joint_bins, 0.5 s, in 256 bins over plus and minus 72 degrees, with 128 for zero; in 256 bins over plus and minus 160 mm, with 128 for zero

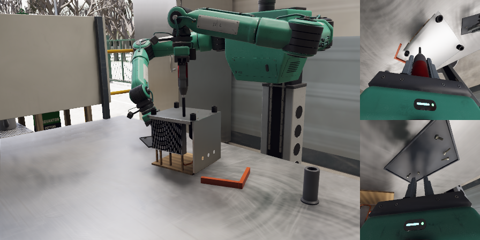R joints 81 50 -112 99 -73 60 87, 494 -229 29, -28 32 -91, -75 -66 0, 20. L joints 88 23 -78 89 87 -101 21, 620 63 300, 0 0 -100, -70 -72 0, 34. Torso joints 650. Camera 1343 864 438, -64 -73 -24, -75 67 -3

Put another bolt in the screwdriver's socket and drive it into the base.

128 128 128 128 128 128 128 45 128 128 128 128 128 128 128 56 128
